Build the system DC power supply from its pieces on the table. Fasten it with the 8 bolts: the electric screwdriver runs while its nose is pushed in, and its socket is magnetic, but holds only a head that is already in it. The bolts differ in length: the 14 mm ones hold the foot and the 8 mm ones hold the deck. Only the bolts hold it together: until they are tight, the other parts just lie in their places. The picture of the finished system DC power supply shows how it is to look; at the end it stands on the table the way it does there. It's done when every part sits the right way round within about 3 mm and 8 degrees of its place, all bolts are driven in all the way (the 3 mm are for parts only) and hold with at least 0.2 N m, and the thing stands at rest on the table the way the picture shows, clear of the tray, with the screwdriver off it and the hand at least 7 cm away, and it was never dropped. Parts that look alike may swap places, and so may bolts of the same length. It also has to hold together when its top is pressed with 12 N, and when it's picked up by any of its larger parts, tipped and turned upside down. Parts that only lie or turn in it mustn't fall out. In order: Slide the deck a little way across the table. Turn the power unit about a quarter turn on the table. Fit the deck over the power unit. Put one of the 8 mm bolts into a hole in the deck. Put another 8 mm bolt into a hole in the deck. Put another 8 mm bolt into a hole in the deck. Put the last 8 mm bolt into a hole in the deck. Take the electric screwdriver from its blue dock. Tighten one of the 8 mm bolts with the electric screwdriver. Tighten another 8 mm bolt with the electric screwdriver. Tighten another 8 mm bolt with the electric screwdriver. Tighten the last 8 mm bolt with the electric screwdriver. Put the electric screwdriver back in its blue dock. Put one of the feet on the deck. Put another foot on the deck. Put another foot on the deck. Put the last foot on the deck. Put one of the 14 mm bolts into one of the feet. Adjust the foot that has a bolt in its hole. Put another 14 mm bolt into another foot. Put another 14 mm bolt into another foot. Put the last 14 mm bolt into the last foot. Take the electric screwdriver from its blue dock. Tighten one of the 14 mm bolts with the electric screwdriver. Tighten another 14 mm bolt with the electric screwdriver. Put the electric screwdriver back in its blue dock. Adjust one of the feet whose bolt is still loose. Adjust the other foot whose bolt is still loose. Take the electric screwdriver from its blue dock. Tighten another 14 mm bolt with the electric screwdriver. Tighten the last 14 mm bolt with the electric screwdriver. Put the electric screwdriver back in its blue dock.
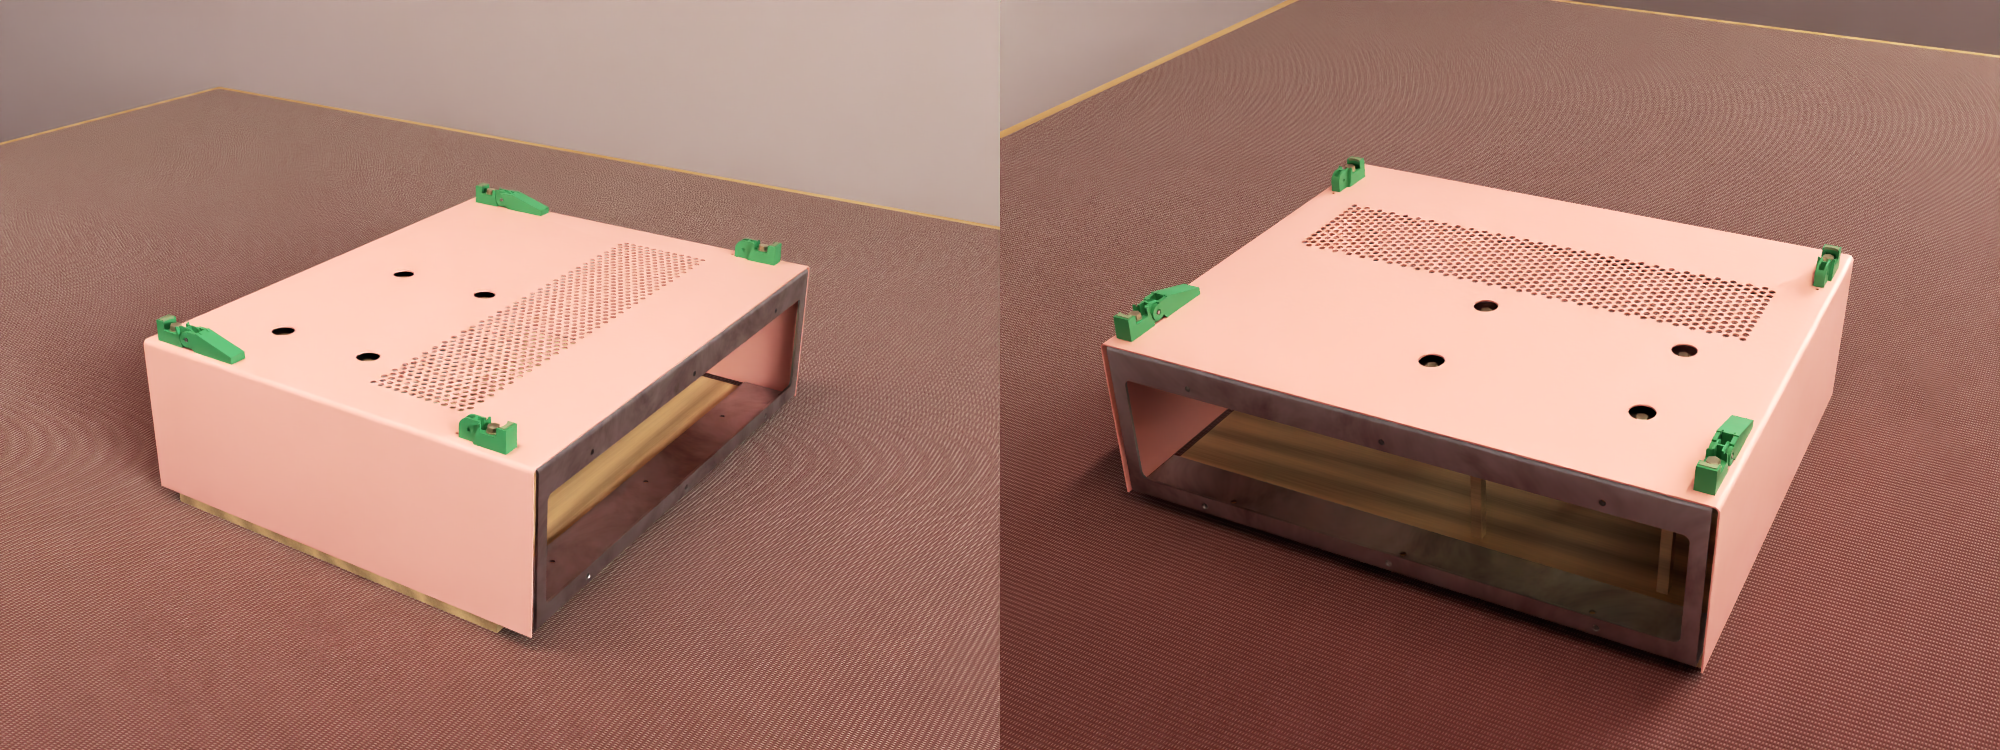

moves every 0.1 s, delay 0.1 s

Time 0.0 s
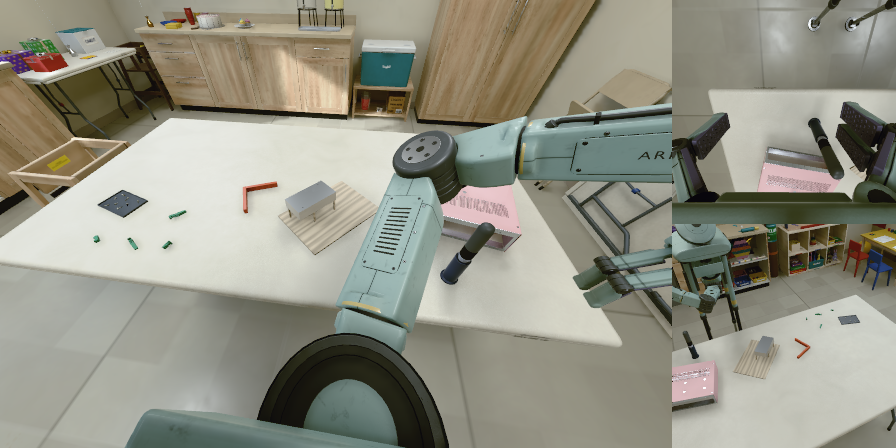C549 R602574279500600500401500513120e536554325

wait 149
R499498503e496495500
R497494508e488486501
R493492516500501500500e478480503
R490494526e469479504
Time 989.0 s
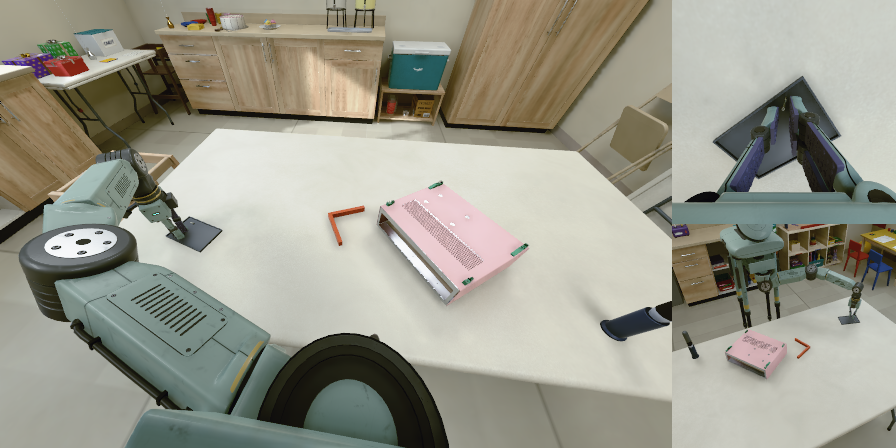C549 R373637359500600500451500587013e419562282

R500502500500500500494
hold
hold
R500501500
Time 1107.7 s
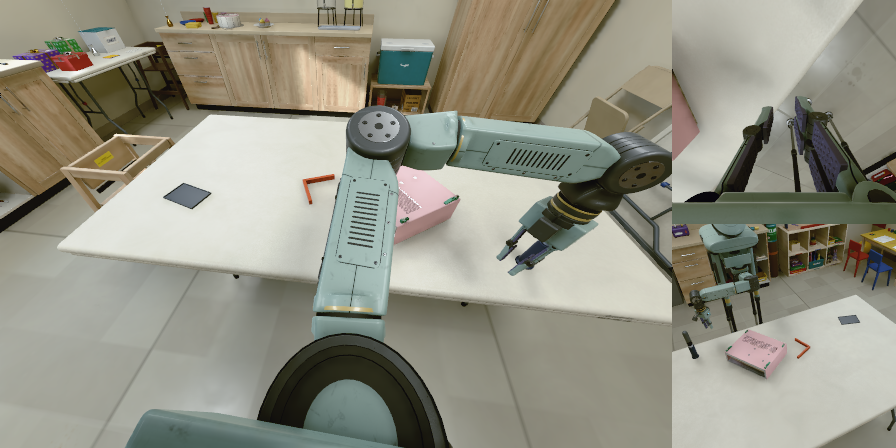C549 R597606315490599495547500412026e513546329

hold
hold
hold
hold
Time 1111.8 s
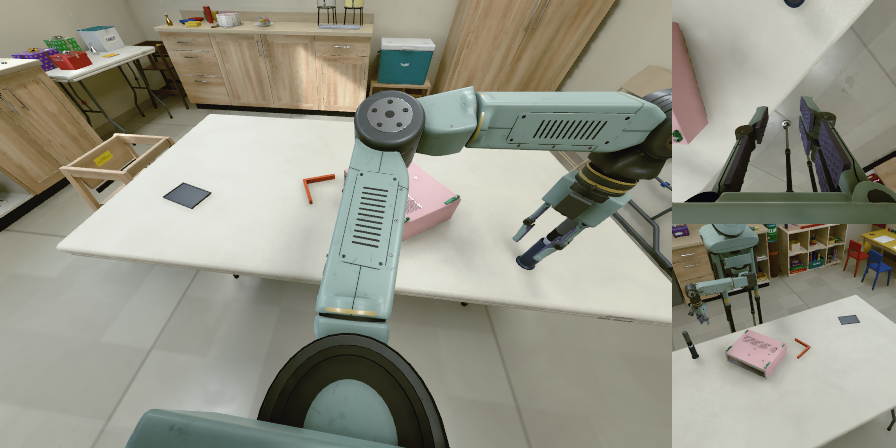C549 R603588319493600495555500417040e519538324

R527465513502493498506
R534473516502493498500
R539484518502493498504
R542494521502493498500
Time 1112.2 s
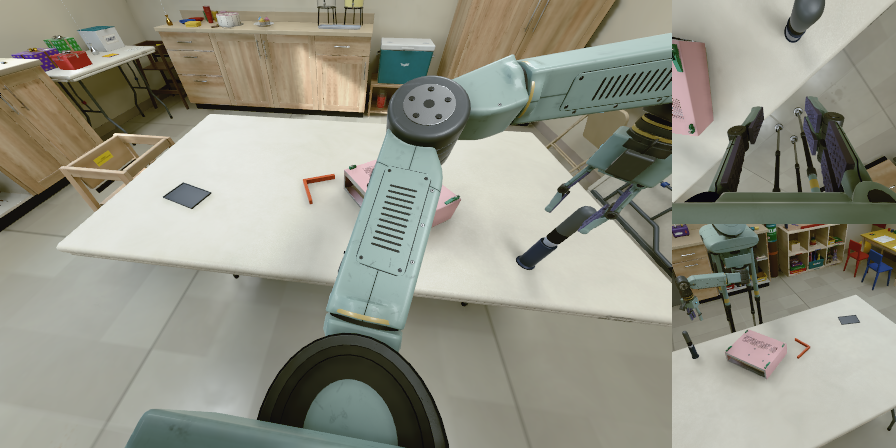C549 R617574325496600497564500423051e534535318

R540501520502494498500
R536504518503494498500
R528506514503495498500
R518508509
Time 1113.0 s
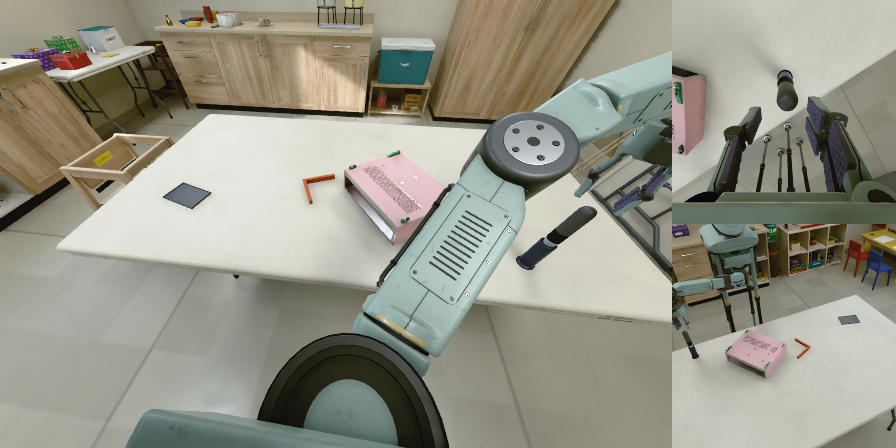C549 R636576334500600500572500431059e554540308

hold
hold
hold
hold
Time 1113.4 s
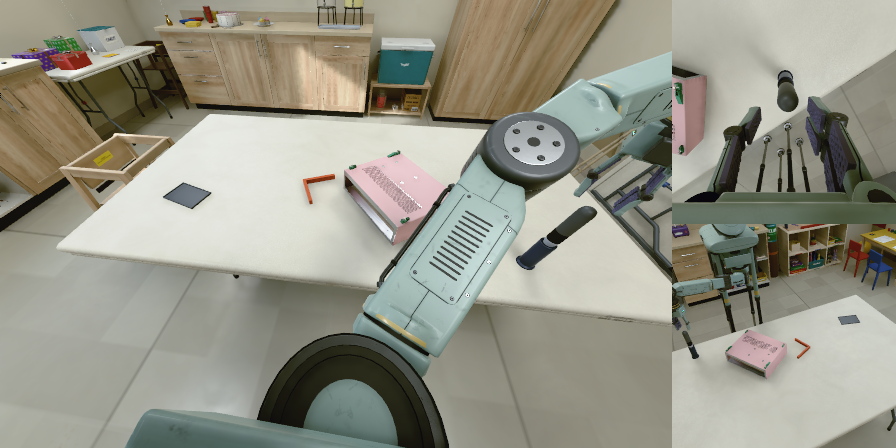C549 R636576335500600500572500431055e554540308

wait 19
R501505499
R503512499
R504519499
R504525499500500500496
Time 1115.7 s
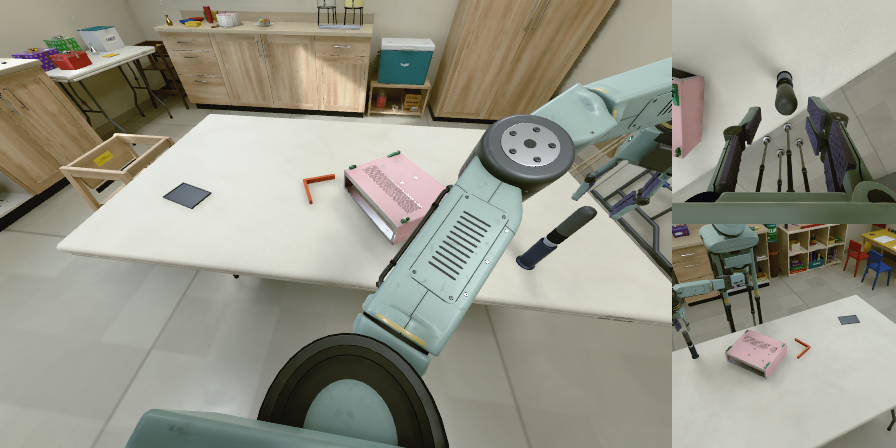C549 R637581334500600500572500431055e553542310

R503528500
R501531500500500500494
R501532500
R501533500
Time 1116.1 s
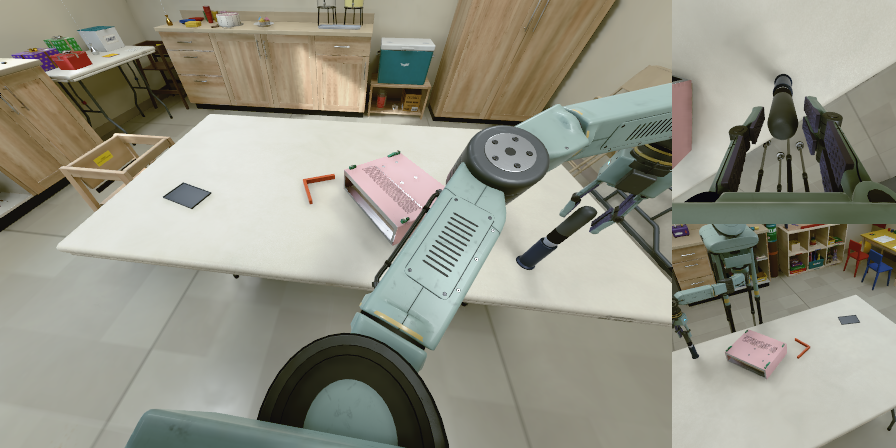C549 R638595334499600500572501431048e552548313

R501527500
R500518500
R500509500
R499503500500500499503
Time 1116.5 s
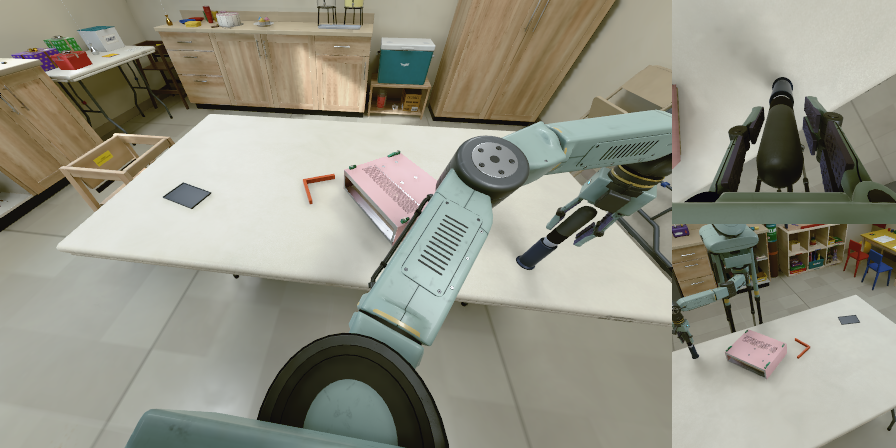C549 R638603334499600500572501431048e551551316

hold
R500500500500500500460
R501500500499500500460
R500500500500500500460
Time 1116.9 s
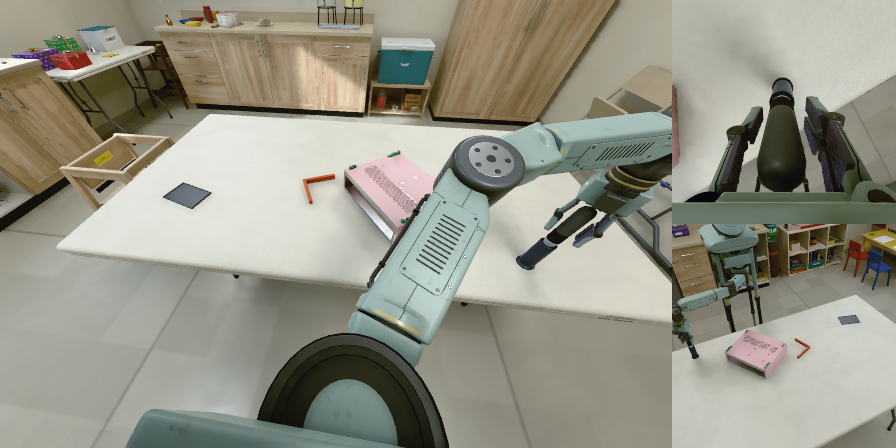C549 R638604334500600500572500431044e550551316

R500500500500500500460
R501500499500500500464
hold
R501500499
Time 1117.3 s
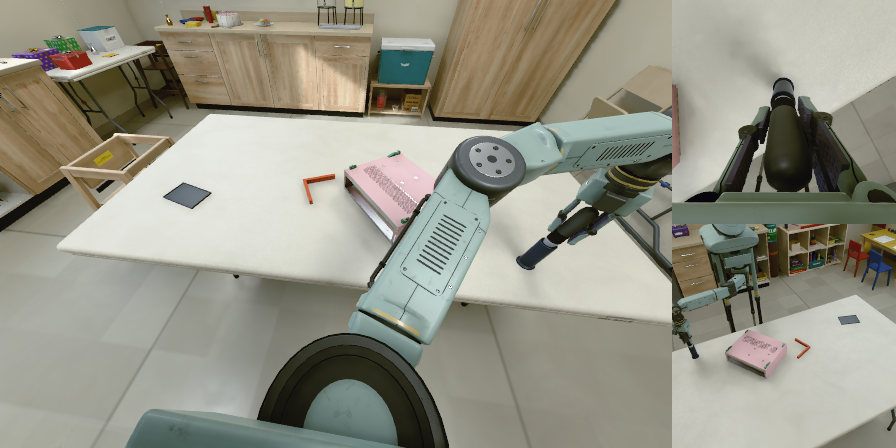C549 R638603334499600500572501431033e550551316

hold
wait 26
R501497499
R500491499
R500481499
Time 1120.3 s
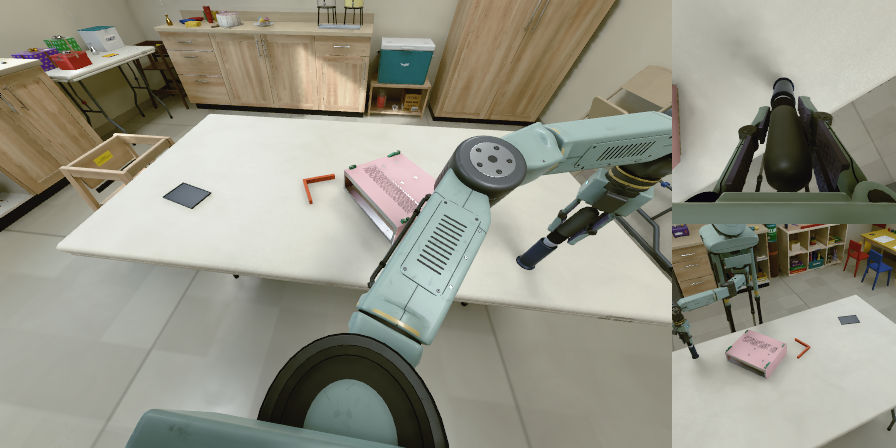C549 R638602334499600500572500431032e550550315

R500471499
R500465500
R501463501
R501464501
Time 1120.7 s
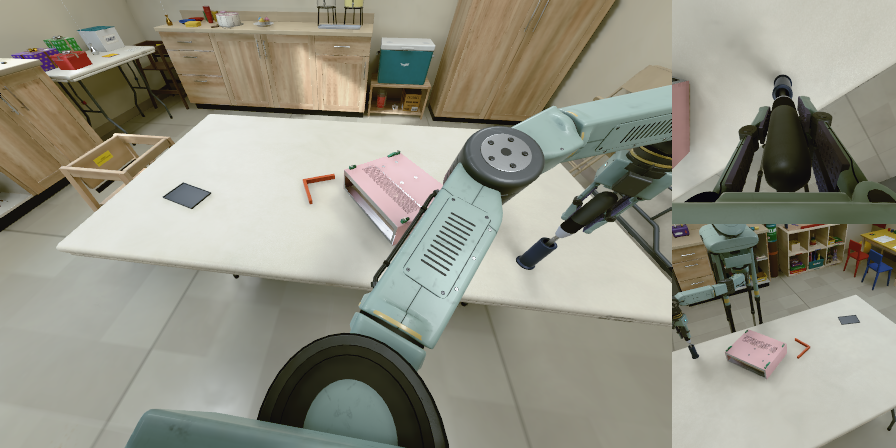C549 R638588334500600500572500431032e553545312

R500466500
R499472500
R500480499
R500489500
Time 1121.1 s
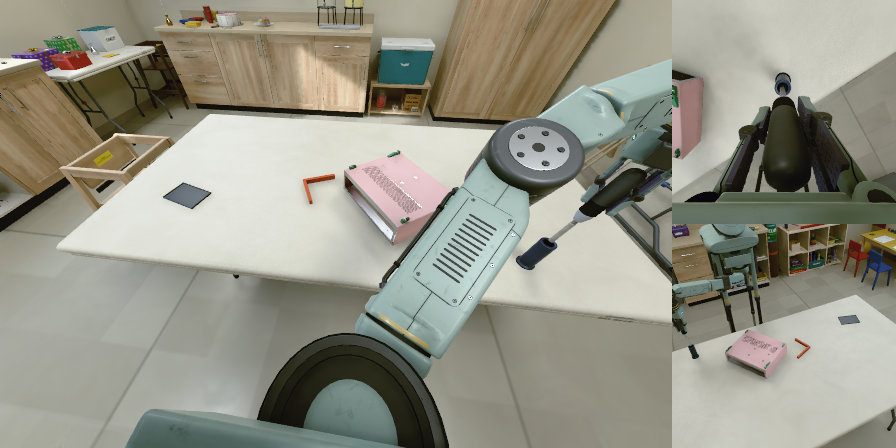C549 R638576334500600500572500431032e556541307

R500496500
hold
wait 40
R499498500
R495498504500499500500
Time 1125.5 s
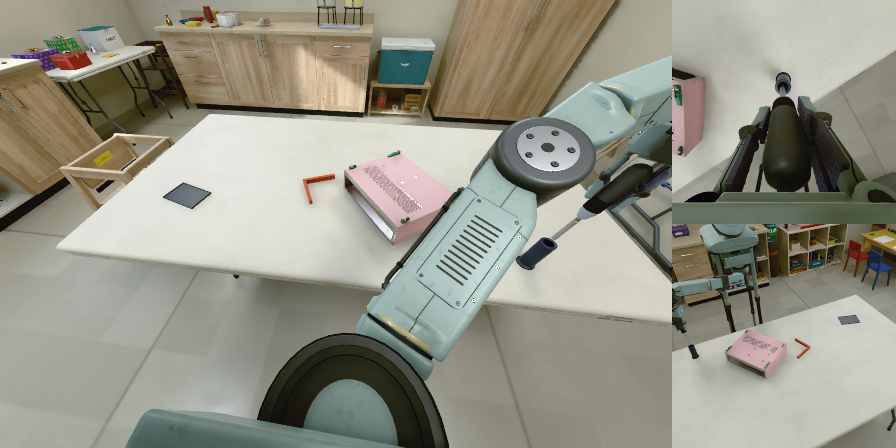C549 R638576335500600500572500431032e556540306

R489498509500498500500
R482498515499497500500
R476498520499496500500
R470498526500495499500
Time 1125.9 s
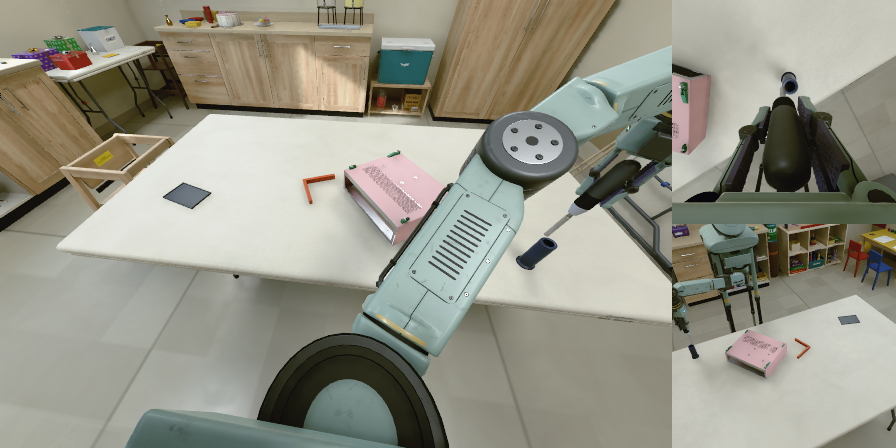C549 R632575340500600499575500433032e549540311

R466498529500494499500
R463497530499494500500
R464497530499494500500
R464498531500494500500
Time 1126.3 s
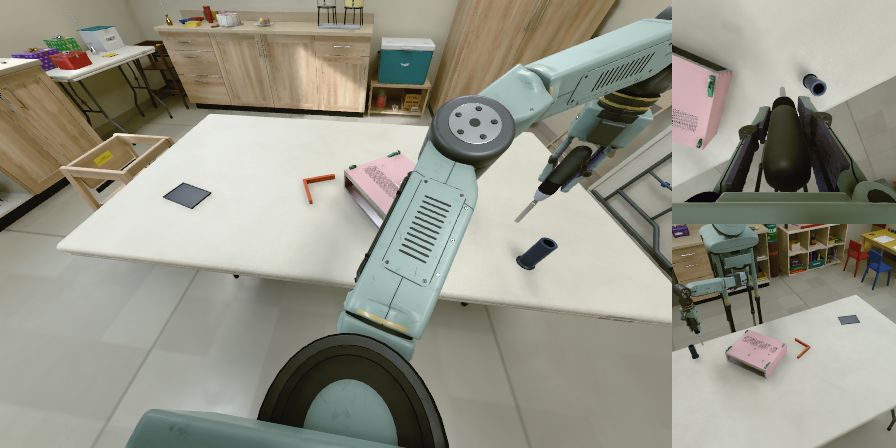C549 R617575352501600499580499440032e535538319

R464497531500494500500
R464496530499494500500
R466496528499494499500
R470497525500495500500
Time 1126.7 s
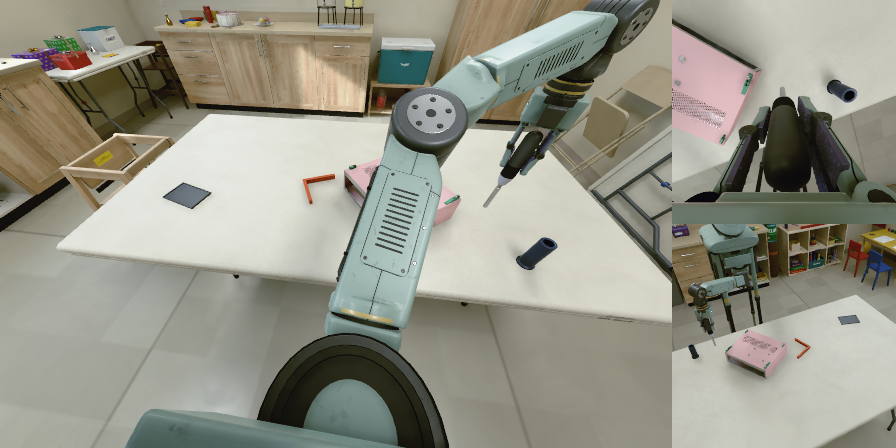C549 R601574366502600498585497448032e524538323

R474498521501496500500
R481499515500497500500
R487498510500498500500
R494499505
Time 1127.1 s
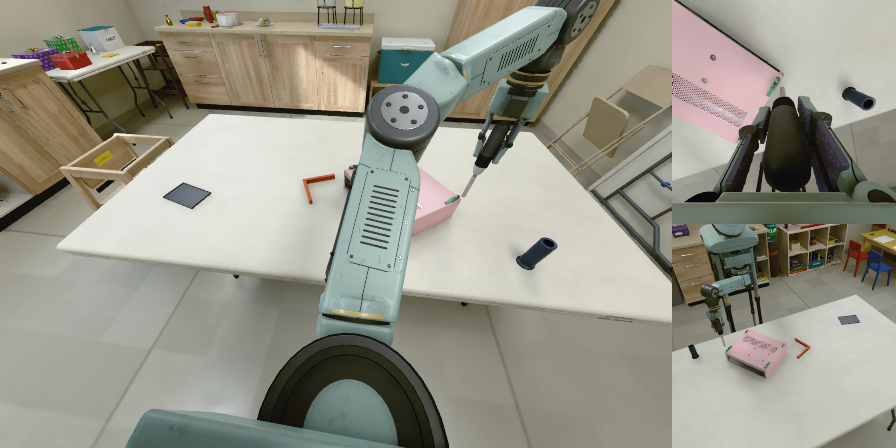C549 R591573374503600498588497453032e519538325

R498499501
hold
hold
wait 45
R501499502
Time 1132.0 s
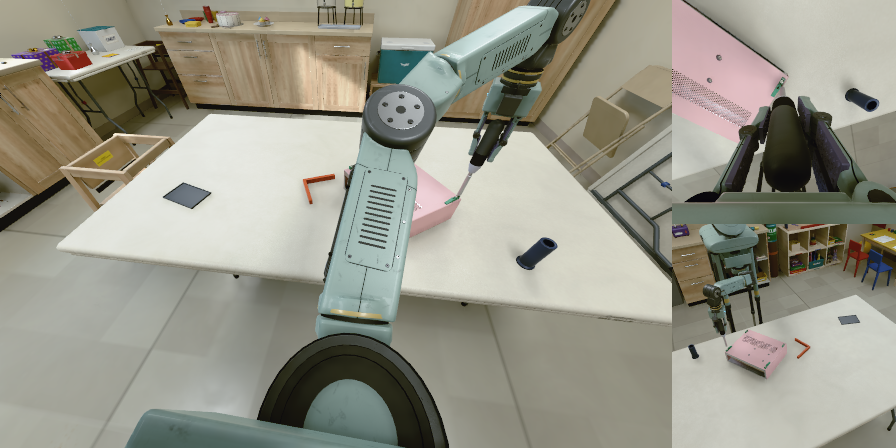C549 R590573375502600499588497453032e518538325

R503501506
R503503507
R503504506
R502504504
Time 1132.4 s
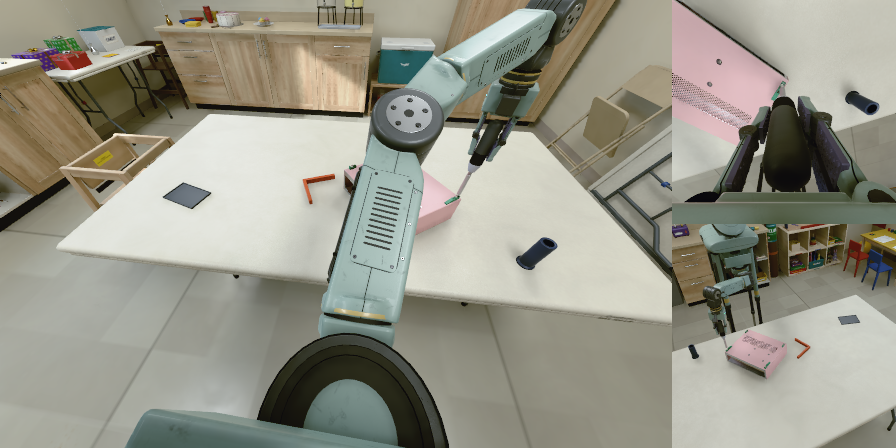C549 R591575377502600499588497453032e522539324

R500503501
hold
hold
hold
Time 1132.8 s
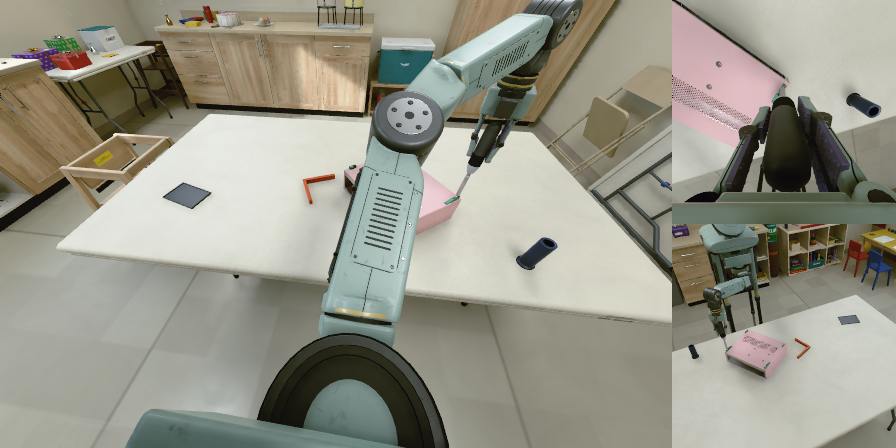C549 R591576378502600499588497453032e522540325

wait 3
R500500500
hold
R500499500
hold
hold
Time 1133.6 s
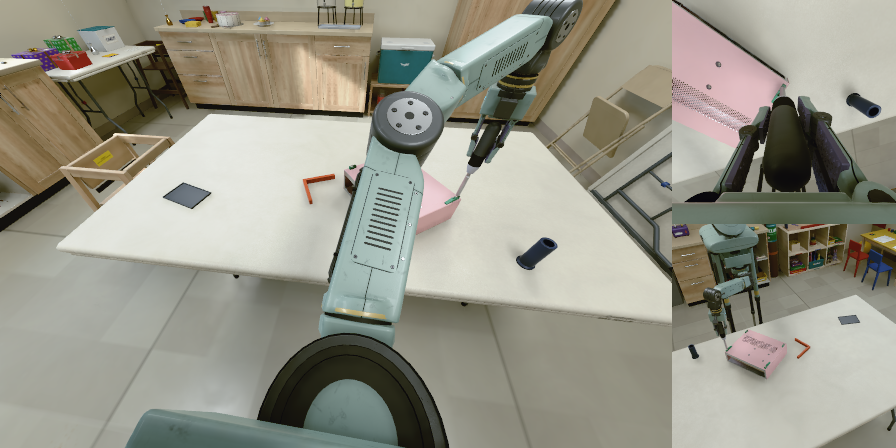C549 R591576378502600499588497453032e522540325

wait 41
R499499499
hold
hold
hold
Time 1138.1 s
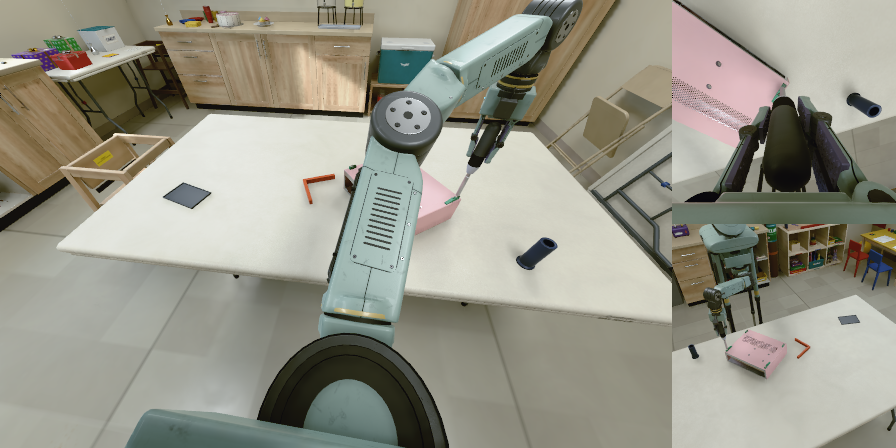C549 R591576378502600499588497453032e521540325

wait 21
R500499499
R500501499
R500502500
hold
R500502500
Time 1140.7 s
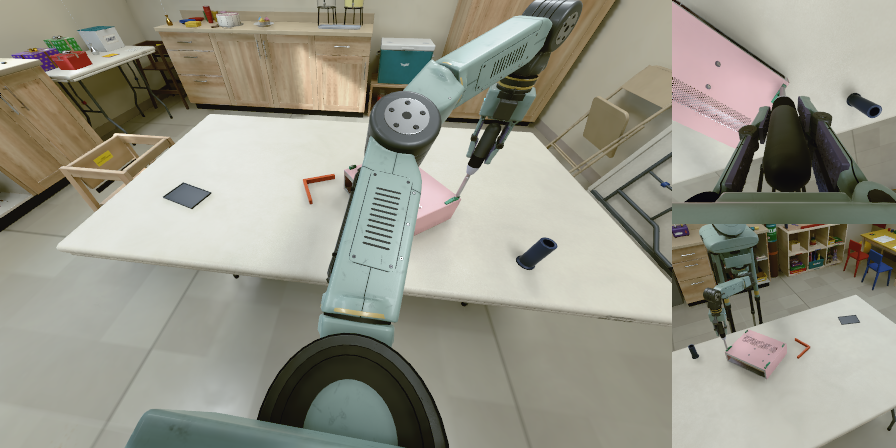C549 R591577378503600499588497453032e521540325

hold
hold
hold
hold
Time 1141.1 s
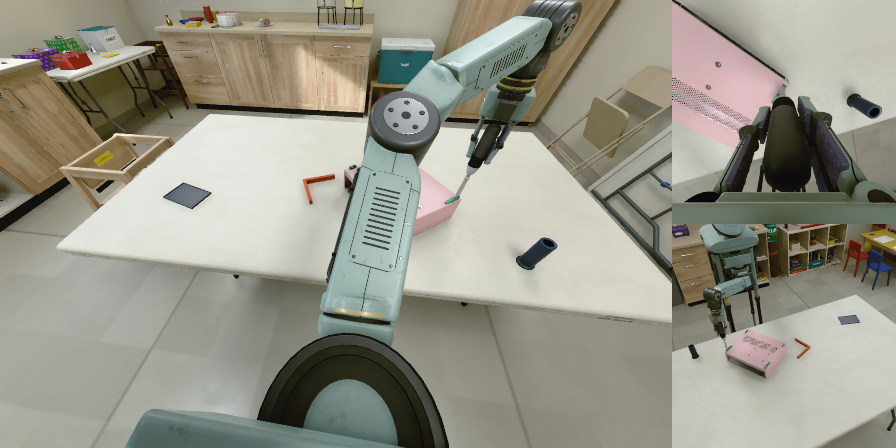C549 R591577378503600500588498453032e521540325

hold
hold
hold
hold
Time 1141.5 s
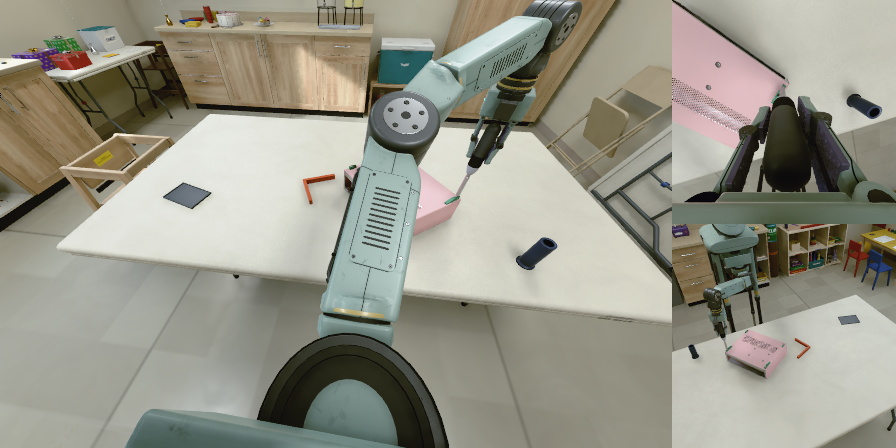C549 R591577378503600500588497453032e520540325

hold
hold
hold
hold
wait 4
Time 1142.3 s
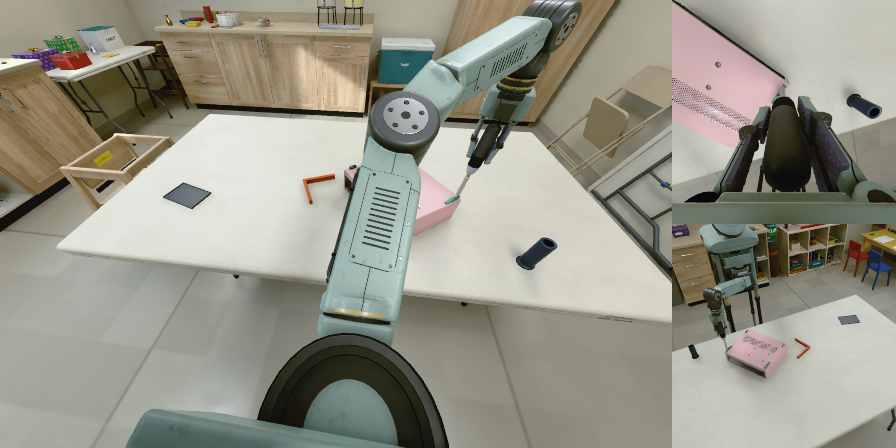C549 R591577378503600500588497453032e520540325

hold
hold
hold
hold
hold
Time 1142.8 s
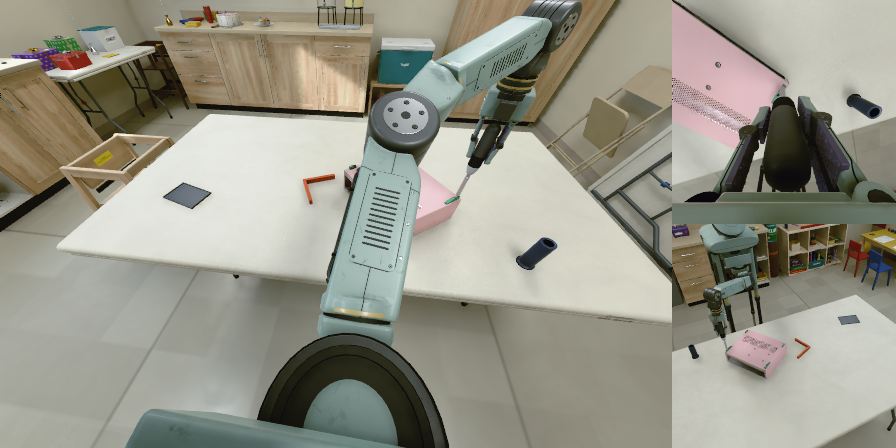C549 R591577378503600500588497453032e520540325

hold
hold
hold
hold
R499501499
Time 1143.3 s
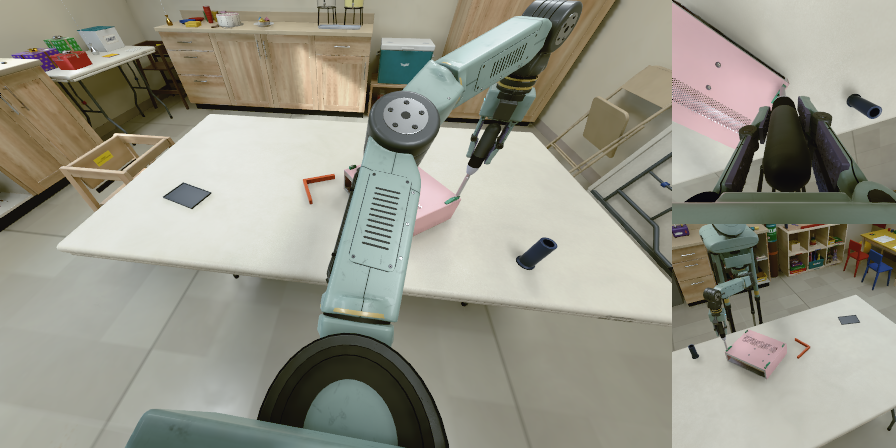C549 R591577378503600500588497453032e520540325

hold
R499501499
hold
hold
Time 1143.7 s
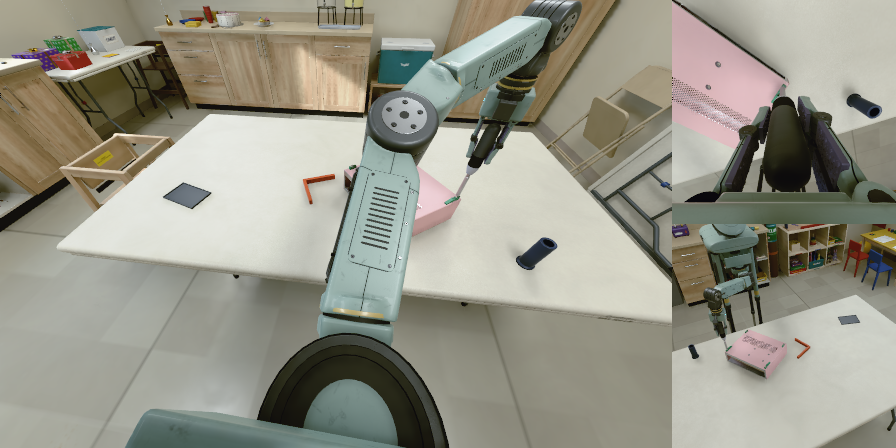C549 R591577378503600499588497453032e520540325

R500501499
hold
hold
hold
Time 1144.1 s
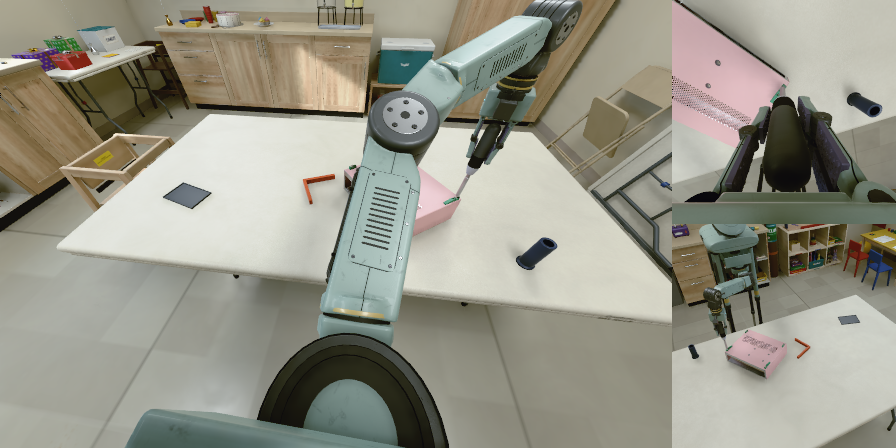C549 R591577377502600499588497453032e520540325

hold
hold
hold
hold
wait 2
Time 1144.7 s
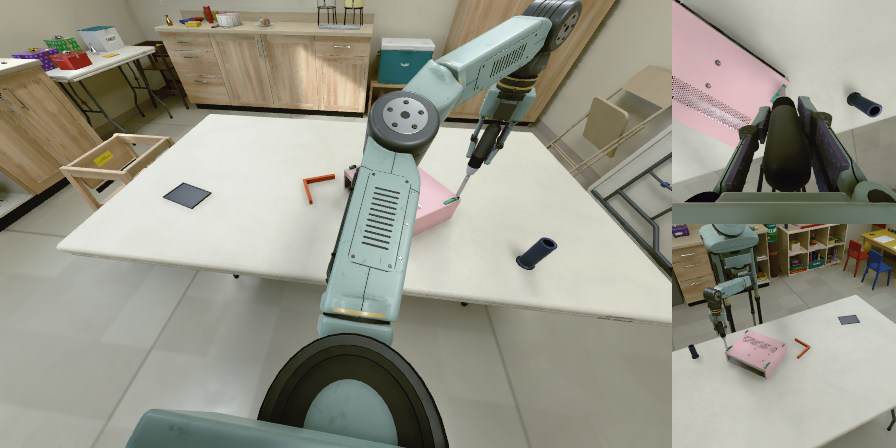C549 R591577377502600499588497453032e520540325

hold
hold
hold
hold
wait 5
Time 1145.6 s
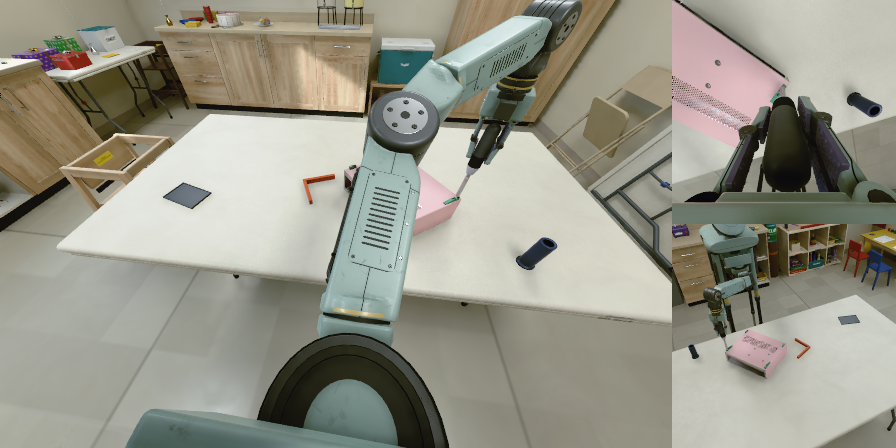C549 R591577377502600499588497453032e520540325

hold
hold
hold
hold
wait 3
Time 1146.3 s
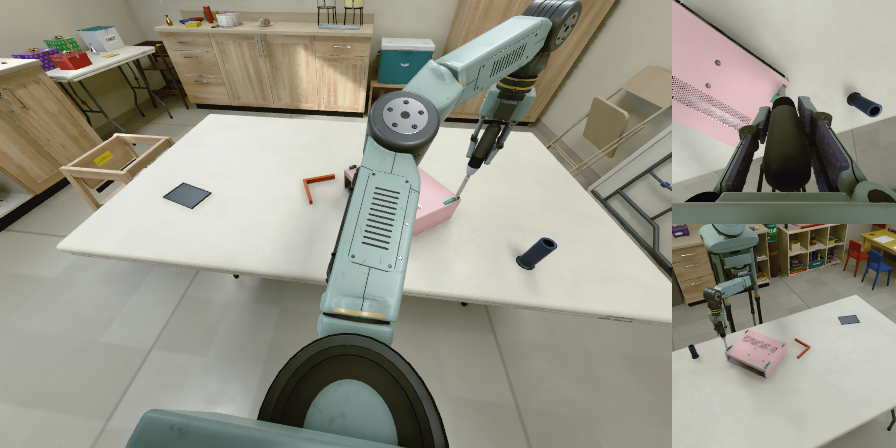C549 R591577377502600499588497453032e520540325

hold
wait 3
R500501501
hold
R501501501
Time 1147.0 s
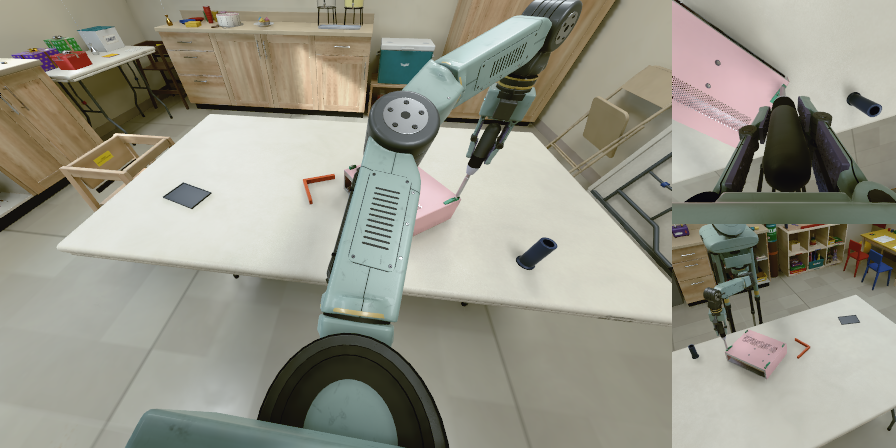C549 R591577377502600499588497453032e520540325

hold
hold
R500501501
hold
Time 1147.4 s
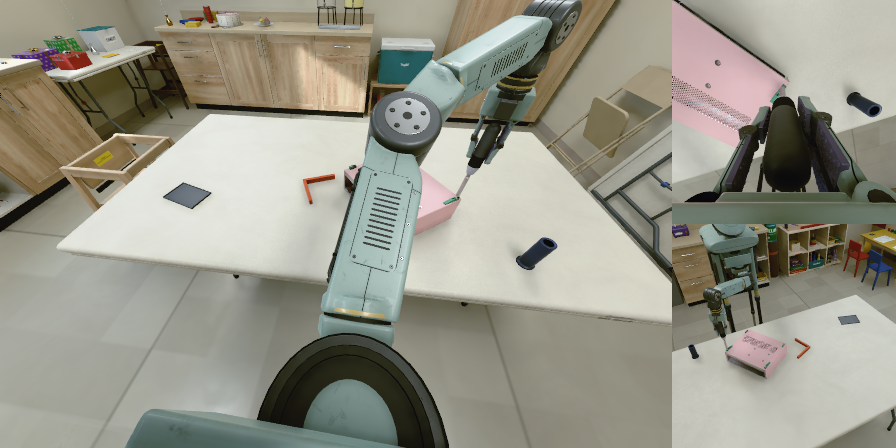C549 R591577377502600498588497453032e521540325

hold
hold
hold
hold
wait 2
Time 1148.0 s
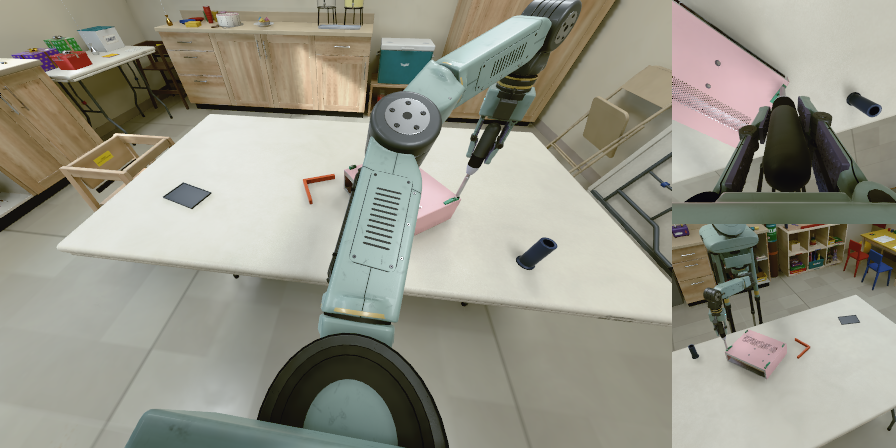C549 R591577378502600498588497453032e521540325

hold
hold
hold
hold
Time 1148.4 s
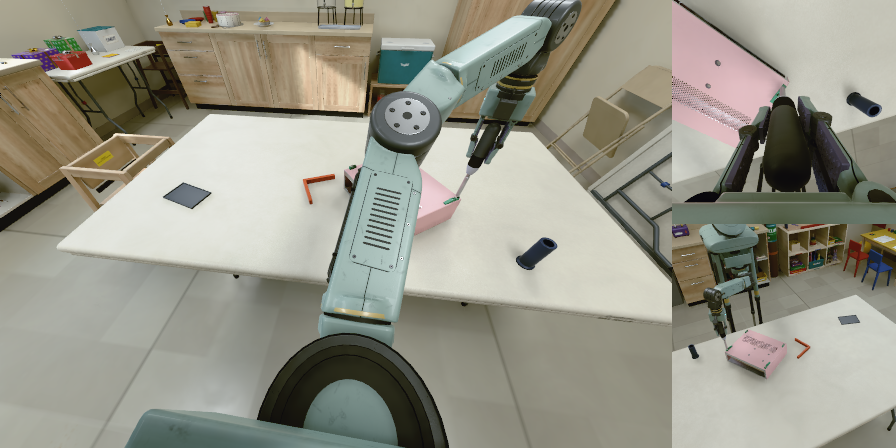C549 R591577378502600498588497453032e521540325

hold
hold
hold
hold
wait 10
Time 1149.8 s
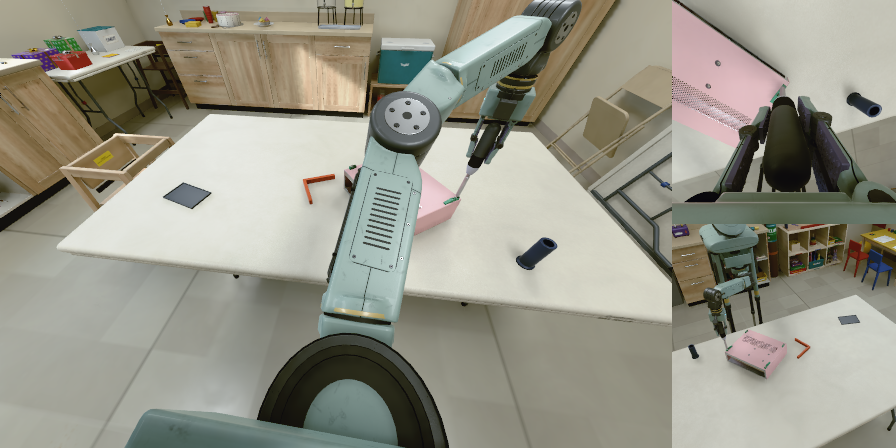C549 R591577378502600499588497453032e521540325

hold
hold
hold
R500500501
